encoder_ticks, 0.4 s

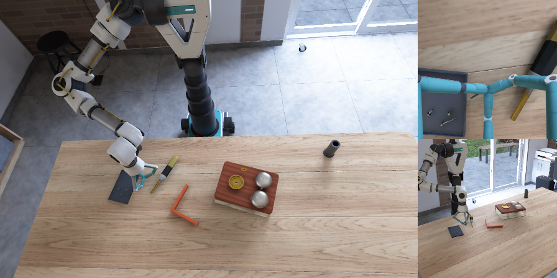R joints 52 48 -76 107 61 -82 6, 518 -227 759, 1 0 -100, 62 79 0, 0, tips 0 -6 166, 5 3 166, -5 5 166. Torso joints 394. Base. Camera 908 167 1808, -49 -9 -86, -2 100 -9
2640,2598,1183,3268,2738,1111,2113,0,0,-6,166,5,3,166,-5,5,166,394,0,0,2048

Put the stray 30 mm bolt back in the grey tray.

2620,2617,1215,3270,2740,1104,2263,0,0,-4,164,-1,0,162,1,1,163,394,0,0,2048
